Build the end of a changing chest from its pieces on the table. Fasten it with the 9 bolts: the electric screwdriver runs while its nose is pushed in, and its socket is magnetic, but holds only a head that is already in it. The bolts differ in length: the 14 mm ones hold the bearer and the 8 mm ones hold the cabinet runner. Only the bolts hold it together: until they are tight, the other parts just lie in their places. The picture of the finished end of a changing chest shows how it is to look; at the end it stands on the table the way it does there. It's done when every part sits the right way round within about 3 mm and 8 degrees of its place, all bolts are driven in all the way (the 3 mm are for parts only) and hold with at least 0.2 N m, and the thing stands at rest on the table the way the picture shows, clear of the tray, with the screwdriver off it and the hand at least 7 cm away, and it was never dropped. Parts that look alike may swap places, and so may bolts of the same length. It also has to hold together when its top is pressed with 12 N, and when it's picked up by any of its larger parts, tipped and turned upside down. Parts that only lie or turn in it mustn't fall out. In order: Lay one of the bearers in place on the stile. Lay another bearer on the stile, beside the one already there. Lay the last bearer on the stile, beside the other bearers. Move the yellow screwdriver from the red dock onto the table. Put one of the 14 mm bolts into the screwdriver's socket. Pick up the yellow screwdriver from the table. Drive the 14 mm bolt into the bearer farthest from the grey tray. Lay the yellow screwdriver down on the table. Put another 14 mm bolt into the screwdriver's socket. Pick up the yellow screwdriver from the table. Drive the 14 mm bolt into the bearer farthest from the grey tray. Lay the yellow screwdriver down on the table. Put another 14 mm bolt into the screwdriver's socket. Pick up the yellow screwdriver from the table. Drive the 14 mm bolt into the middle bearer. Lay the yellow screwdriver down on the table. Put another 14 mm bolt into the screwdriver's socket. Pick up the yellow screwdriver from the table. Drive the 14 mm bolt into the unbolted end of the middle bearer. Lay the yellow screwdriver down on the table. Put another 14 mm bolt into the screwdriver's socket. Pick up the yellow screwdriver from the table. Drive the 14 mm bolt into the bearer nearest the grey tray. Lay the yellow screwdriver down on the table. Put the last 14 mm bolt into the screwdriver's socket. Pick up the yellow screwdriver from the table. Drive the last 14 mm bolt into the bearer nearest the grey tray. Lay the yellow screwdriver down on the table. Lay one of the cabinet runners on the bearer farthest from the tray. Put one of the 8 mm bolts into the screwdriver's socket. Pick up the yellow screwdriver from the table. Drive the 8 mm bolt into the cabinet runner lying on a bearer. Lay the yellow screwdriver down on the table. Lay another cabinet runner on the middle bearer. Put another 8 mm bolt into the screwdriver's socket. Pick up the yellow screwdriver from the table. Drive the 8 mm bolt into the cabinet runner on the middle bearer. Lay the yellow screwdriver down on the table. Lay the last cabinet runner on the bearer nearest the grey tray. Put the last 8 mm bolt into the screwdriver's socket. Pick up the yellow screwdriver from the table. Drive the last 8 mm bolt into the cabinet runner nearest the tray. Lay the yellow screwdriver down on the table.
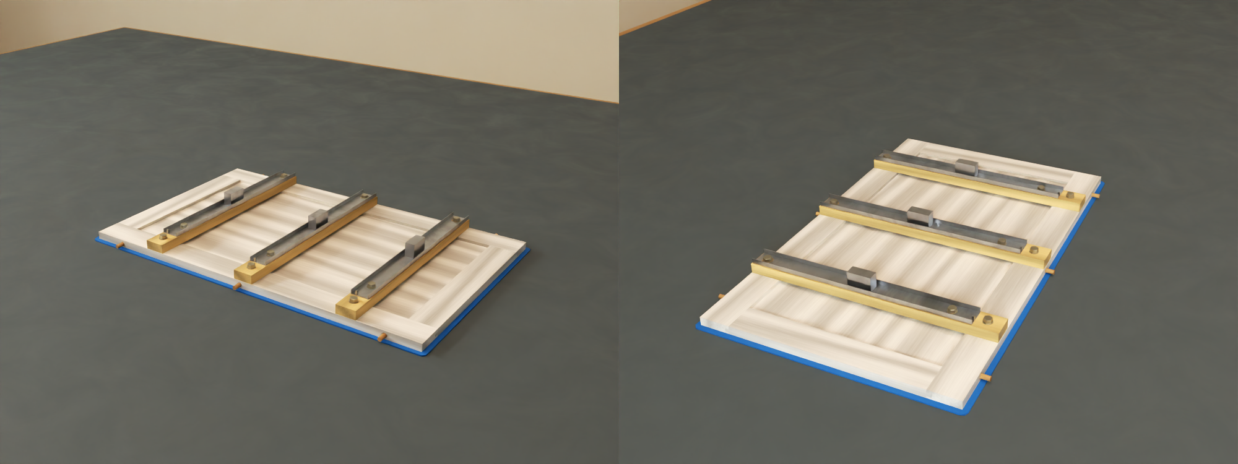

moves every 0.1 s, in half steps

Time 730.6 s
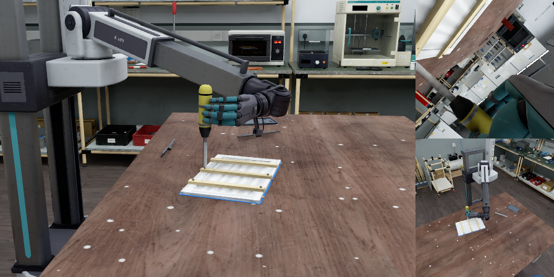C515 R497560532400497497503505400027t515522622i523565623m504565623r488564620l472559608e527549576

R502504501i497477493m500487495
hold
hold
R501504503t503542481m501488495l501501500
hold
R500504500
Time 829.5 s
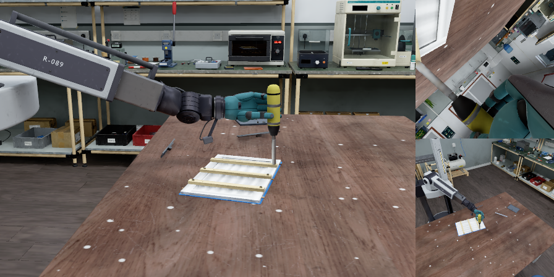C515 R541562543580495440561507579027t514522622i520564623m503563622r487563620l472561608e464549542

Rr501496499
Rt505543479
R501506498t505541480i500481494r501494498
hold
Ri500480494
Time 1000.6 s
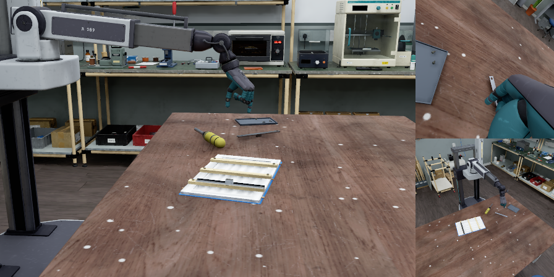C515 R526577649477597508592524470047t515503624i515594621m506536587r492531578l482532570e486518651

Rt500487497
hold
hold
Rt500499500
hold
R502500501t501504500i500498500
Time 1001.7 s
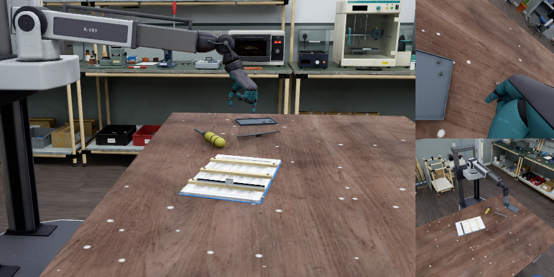C515 R530578658479598506590521462046t515503621i515592621m506536587r492531578l482532570e489520662

R534518578491518495500t500510487i500489487
R534518578491518495500t501509489i501489485
R534516578490518497500t501509493i501490490
R533518575492518498500t502510495i502490495
R529520566493514496500t501510496i501490498
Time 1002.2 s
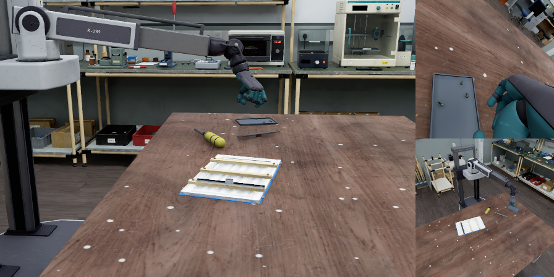C515 R540584681483599500582514444019t517521606i517574606m506536587r492531578l482532570e498525686

R521526547495510497500t501510497i501491499
R512532529496506498500t500510499i501490499
R505530512t500509500i500495500
R502520501i500495500
R501508498t500497500i500499500
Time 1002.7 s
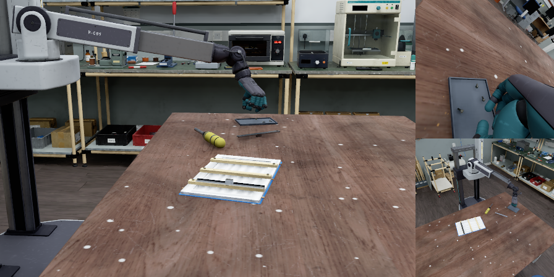C515 R542590686484599499580512441001t517533604i518564605m506536587r492531578l482532570e502532695

Rt501497499i501495498m500499498r500500498l500500499
Rt501501498i502492497m500498496r500499496l501499496
Rt501504498i502492497m500498496r500499496
Rt500506498m500498496r500499496l502499496
Rt500501501i499505502m500501503r500501503l500501502
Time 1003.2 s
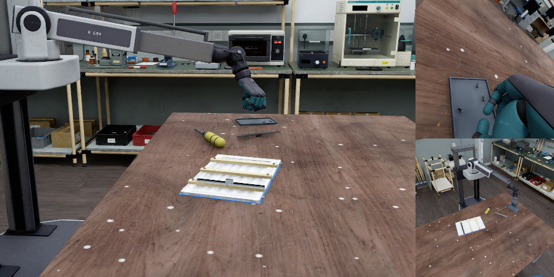C515 R542590686484599499580512441000t518534602i520555602m506534582r492530574l483531566e502532695

Rt499500502m500502504r500501503l499500504
Rl499501505
Rr500500501
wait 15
R502502501
R504506505
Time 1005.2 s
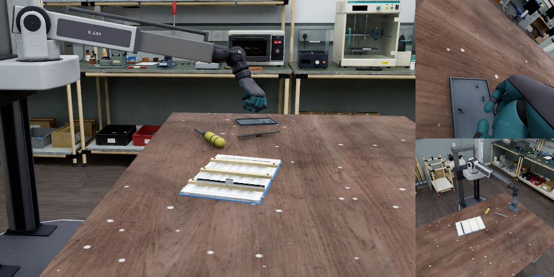C515 R542591687484599499580512441000t517534604i519562604m506536586r492531578l482532570e502533695

R508512511500496500500
R514520516500494500500
R517524520500492500500
R515526519500494500500
R510524512500496500500
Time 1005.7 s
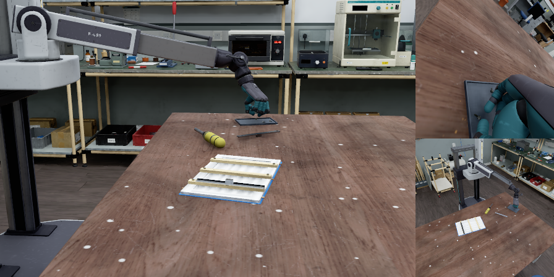C515 R546596692484599498583512445000t517534604i519562604m506536586r492531578l482532570e505537698

R504522505
R502516501
R501510498
hold
hold
Ri499501501
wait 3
Rt501500500
R499504497
hold
hold
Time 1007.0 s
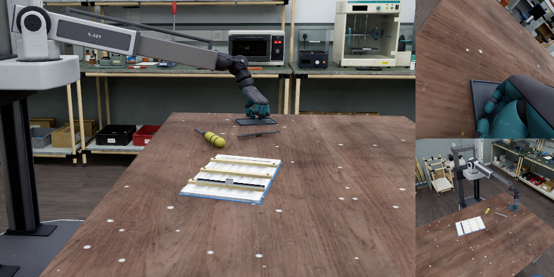C515 R546599692485599497583512446000t518534604i519561604m506536586r492531578l482532570e505540699

Rt500501500i500500501
Rt500504499i500497499m500500499r500500498l500500499
Rt500506498i501495498m500498496r500499496l501499496
Rt500507497i501494497l502499496
Ri501495498m500498496r500499496l502499496
R501502498t501504499m500498496r500499496l502500496
R501502498t500503499i500497499m500499496r500499496l501499496
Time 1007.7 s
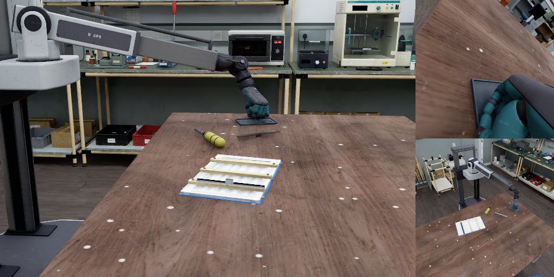C515 R546600692484599497583512446000t518542601i520555601m506533581r492530573l483531565e505541699

R501502498t500503499m500499496r500499496l501499496
R501504498t500504499i500496499m500499496r500499496l500499496
Ri501496499m500499496r500499496
Rm500499496r500499496l500500498
Rt501505498m500499496r500499496l500501498
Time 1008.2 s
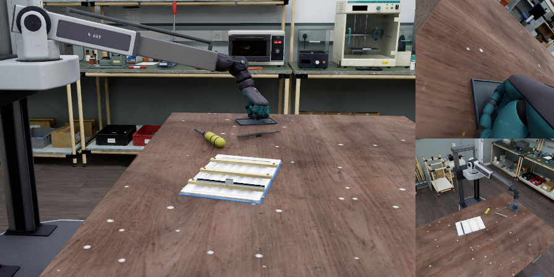C515 R546600692484599497583512446000t518542602i520553601m507532575r492528568l483530559e506541699

R498504499m500500496r500500496
Ri500496498
Rm500501498l500501499
Rm500501498r500501498
Rt501505497
Rr500500498l501500500
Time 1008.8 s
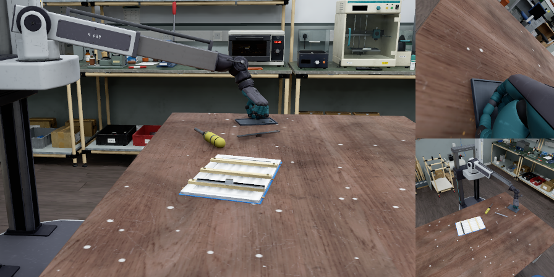C515 R546600692484599498583512446000t518542603i520553601m507533570r492529564l483531556e505541699

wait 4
R501500498i501497499
R501494498t500504498i500498499
R501486498
R501480498t500503498i500499499l500500501
R499480497i500498499m500500501r499501500l500500502
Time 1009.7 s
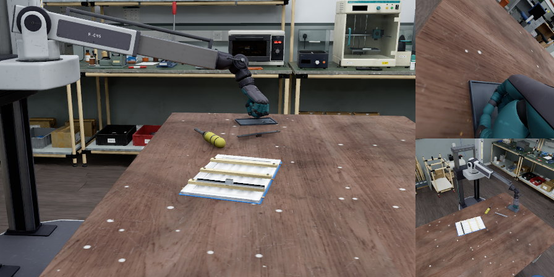C515 R546598692484599498583512446000t518543603i520554602m507533570r492529564l483531556e505539699

R499482497m500500502
R501486498l501500502
R501492498l501500502
Rm500500501
Rr500500499
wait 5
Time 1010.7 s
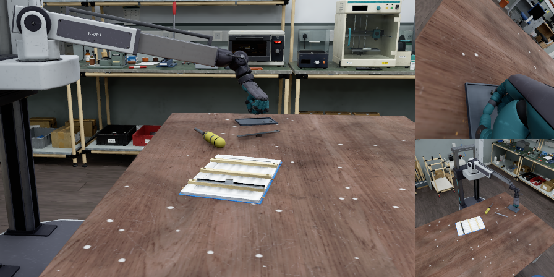C515 R546595692484599497583512446000t518543603i520554602m507532572r492529565l483531558e505536699

R501494498
R501486498
R497478496502498501500
R495474493502496501500
R489478486502494501500
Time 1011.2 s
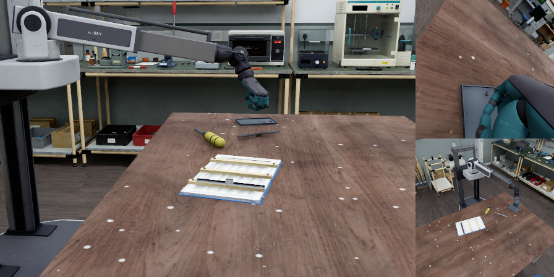C515 R545590691484599498584512447000t518543603i520554602m507533572r492529565l483531558e505533698

R483488480504492502500
R477494475505490503500
R475498474506488501500
R475500474506488501500
R476500472505490503500
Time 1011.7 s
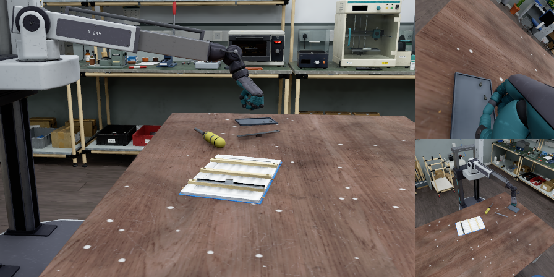C515 R539589685483599501589516457000t518543603i520554602m507532572r492529565l483531558e498531690

R476498472505490503500
R476498472507488504500
R476500472507488504500
R476500472505488503500
R476500472505488503500
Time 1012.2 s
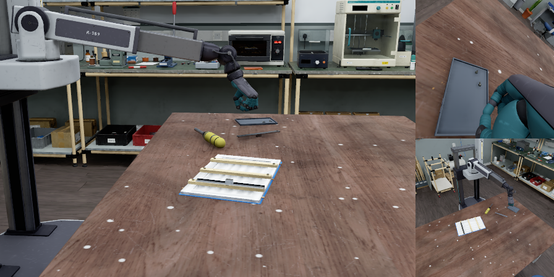C515 R533589678480598504592520467000t518543603i520554602m507533572r492529565l483531558e492530679

R474500471505488503500
R474500471506488505500
R474500471506488505500
R474500471505488503500
R473500468505488503500
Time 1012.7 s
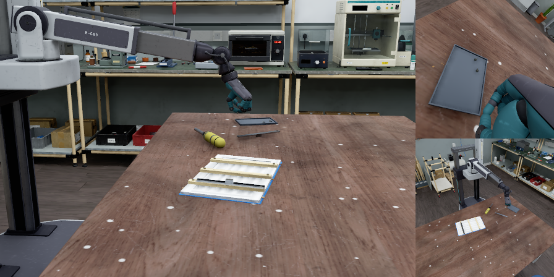C515 R525589671477597506595524479000t518543603i520554602m507532572r492529565l483531558e486529669

R473500468506486505500
R473500468506486505500
R474500471506486505500
R474502471504488505500
R473502470504488505500
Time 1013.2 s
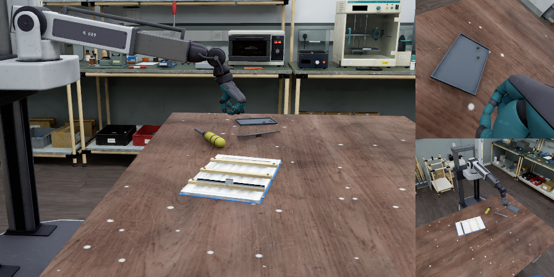C515 R518589663472596508595529492000t518543603i520554602m507533572r492529565l483531558e481529659

R472502468506486505500
R473500468505486507500
R472500468504486506500
R471500469504486505500
R470500467506486505500
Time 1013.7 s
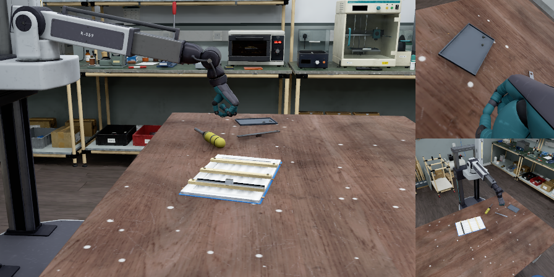C515 R510589655466594508594533506000t518543603i520554602m507533572r492529565l483531558e477528649

R468500466505486507500
R466500465505484507500
R466500465504484509500
R469500464504484509500
R469500464505484507500
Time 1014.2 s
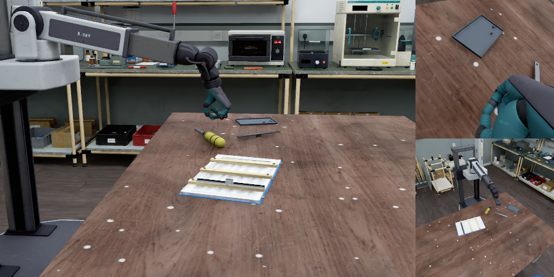C515 R501589647460591507590538520000t518543603i520554602m507533572r492529565l483531558e473528638

R467500463505484507500
R465500462504482509500
R465500462504482509500
R467502463503484508500i500499500
R470504467503486508500
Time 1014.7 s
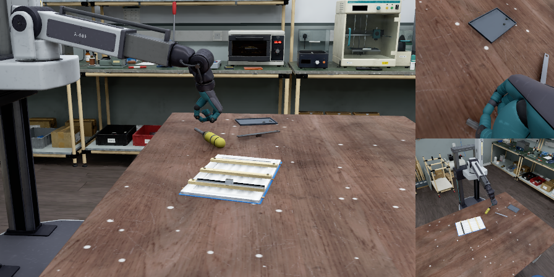C515 R491589636452588503583543536000t518543603i520554602m507533572r492529565l483531558e470529628

R479506476501488507500
R489508486i500498499
R496506494501498503500
hold
hold
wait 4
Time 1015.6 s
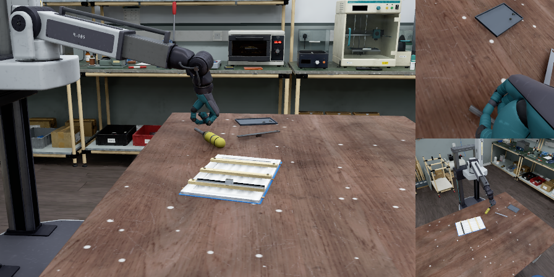C515 R488590633450586502580545540000t518543603i520554602m507533572r492529565l483531558e469530625

hold
R502500501499500502500
R499502506497500505500
R496504512495500509500
R494504517494500512500
R494506521492500516500
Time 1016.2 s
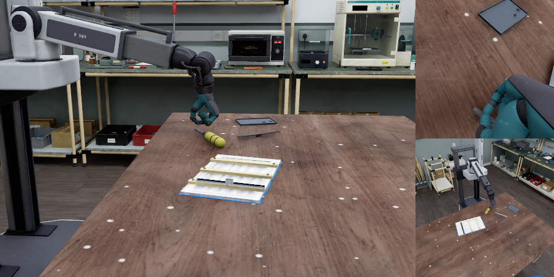C515 R488591635446584500577550539000t518543603i520554602m507533572r492529565l483531558e471530628

R494506521491500518500
R494508521491498518500
R492508521492500516500
R493512519495500511500
R495516513497500505500
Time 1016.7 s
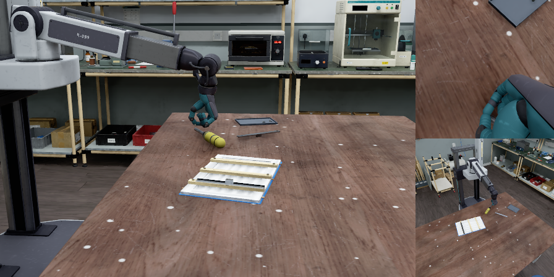C515 R485593641434574493569564534000t518543603i520554602m507533572r492529565l483531558e476533636

R498518508
R499516502
R501512498
R503506495
hold
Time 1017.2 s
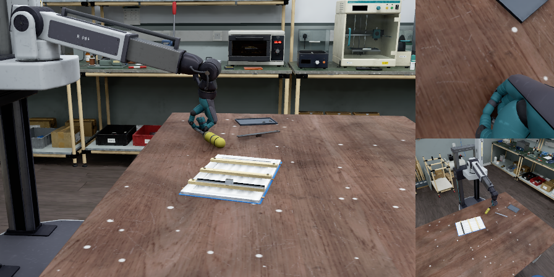C515 R484596642433574493568565534000t518543603i520554602m507533572r492529565l483531558e477536637

hold
hold
hold
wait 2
Rt501504497i501497498
R502500496501500503500t501505497i501496498m500500499
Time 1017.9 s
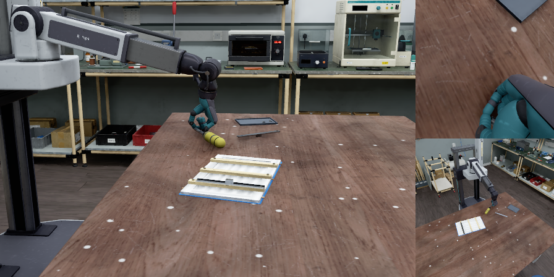C515 R484596641433574493568565534000t518543603i520554602m507533572r492529565l483531558e477536637

R503500495r500500498l501500500
R503500495502500501500m500500498
hold
R502498496
Ri500496497
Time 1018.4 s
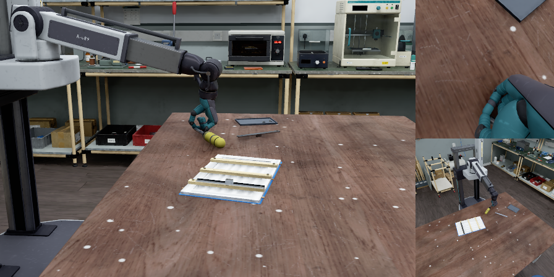C515 R485596641432573493567565535000t519543603i520554602m507533570r492529565l483531557e477536636

Rt499506496
hold
R500500496504500493500
R500500496507500486500
R500500496509502482500i501495497
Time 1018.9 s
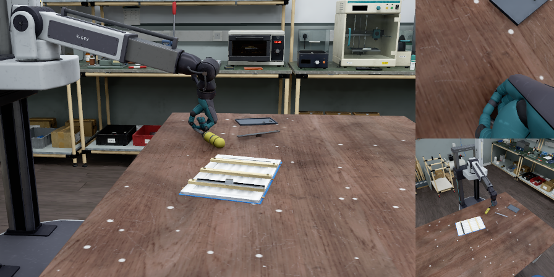C515 R485596641436577495570561536000t518543603i520554602m507533570r492529565l483531557e475535634

R501502498510502480500
R501500498508500479500
R501498498508500479500
R499498497510500480500
R499498497510500480500t499503498i500498499m500500501l500500501
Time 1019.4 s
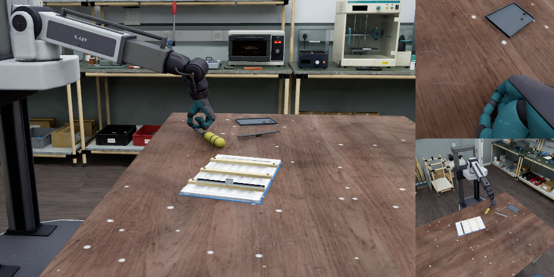C515 R485596641453588503581542541000t518543603i520553602m507533570r492529565l483531557e466535631

R499500497508500479500m500500503r499500500l500500503
R497502496507500481500m500500505r499500502l500500504
R499502497509500482500m500501505
R501502498510500480500r500500502l501500503
R501502498510500480500l501500503
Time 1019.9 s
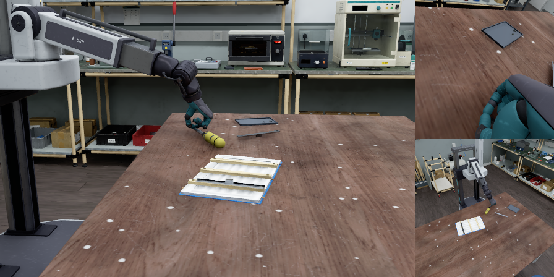C515 R486597641469595510587524544000t518543603i520553602m507533576r492529568l483531560e457536628

R501500498509500482500m500500501
R501500498507500481500
R499500497508500479500m500500501
R497500496510502480500t500503497
R497502496510502480500
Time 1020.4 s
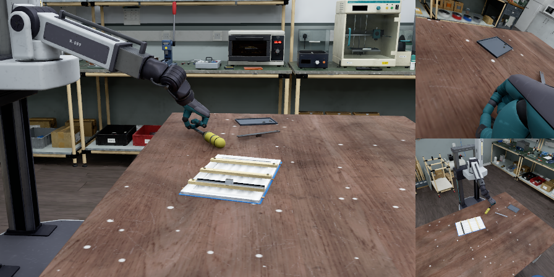C515 R486597641486597518590504544000t518544602i520553602m507533576r492529569l483531561e448539625

R501504498509500482500t500502499
R503504499509500482500t501503499i501497499m500500499r500500498l501500500
R501500498500500500500t501503498i501497498m500500498r500500497l501500499
Rt501504498i501496498m500500496r500500496l501500498
R502500501497500505500m500499496l500500498
